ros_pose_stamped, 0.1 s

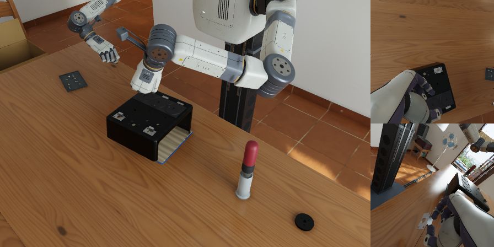R 380 -380 866, -9 14 -99, -21 97 15, 5, tips 18 32 106, 18 60 107, 6 45 63, -10 43 56, -22 42 51. L 551 43 1064, -55 -65 -52, -66 -4 75, 17, tips 15 -24 124, 15 -69 126, 6 -44 74, -10 -40 66, -21 -39 59. Base. Camera 1075 708 1611, -55 -51 -66, -68 74 0
right_pose: {position: {x: 0.3800, y: -0.3796, z: 0.8662}, orientation: {x: 0.107, y: -0.991, z: -0.073, w: 0.038}}
right_gripper: {position: 0.0051}
right_thumb: {thumb_x: 0.0180, thumb_y: 0.0324, thumb_z: 0.1063}
right_index: {index_x: 0.0185, index_y: 0.0602, index_z: 0.1072}
right_middle: {middle_x: 0.0064, middle_y: 0.0448, middle_z: 0.0629}
right_ring: {ring_x: -0.0099, ring_y: 0.0433, ring_z: 0.0558}
right_little: {little_x: -0.0218, little_y: 0.0418, little_z: 0.0511}
left_pose: {position: {x: 0.5514, y: 0.0434, z: 1.0636}, orientation: {x: 0.718, y: -0.495, z: -0.051, w: 0.486}}
left_gripper: {position: 0.0173}
left_thumb: {thumb_x: 0.0150, thumb_y: -0.0243, thumb_z: 0.1243}
left_index: {index_x: 0.0150, index_y: -0.0690, index_z: 0.1256}
left_middle: {middle_x: 0.0061, middle_y: -0.0440, middle_z: 0.0741}
left_ring: {ring_x: -0.0099, ring_y: -0.0401, ring_z: 0.0656}
left_little: {little_x: -0.0214, little_y: -0.0394, little_z: 0.0593}
base: {forward: 0.0000, left: 0.0000, turn_left: 0.000}

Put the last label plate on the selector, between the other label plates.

right_pose: {position: {x: 0.3931, y: -0.3315, z: 0.8874}, orientation: {x: 0.138, y: -0.985, z: -0.103, w: -0.024}}
right_gripper: {position: 0.0000}
right_thumb: {thumb_x: 0.0182, thumb_y: 0.0374, thumb_z: 0.1033}
right_index: {index_x: 0.0196, index_y: 0.0535, index_z: 0.1039}
right_middle: {middle_x: 0.0064, middle_y: 0.0441, middle_z: 0.0634}
right_ring: {ring_x: -0.0100, ring_y: 0.0430, ring_z: 0.0557}
right_little: {little_x: -0.0211, little_y: 0.0411, little_z: 0.0512}
left_pose: {position: {x: 0.5423, y: 0.0402, z: 1.0673}, orientation: {x: 0.653, y: -0.588, z: -0.016, w: 0.476}}
left_gripper: {position: 0.0175}
left_thumb: {thumb_x: 0.0152, thumb_y: -0.0239, thumb_z: 0.1243}
left_index: {index_x: 0.0149, index_y: -0.0692, index_z: 0.1248}
left_middle: {middle_x: 0.0060, middle_y: -0.0439, middle_z: 0.0741}
left_ring: {ring_x: -0.0099, ring_y: -0.0399, ring_z: 0.0657}
left_little: {little_x: -0.0208, little_y: -0.0391, little_z: 0.0588}
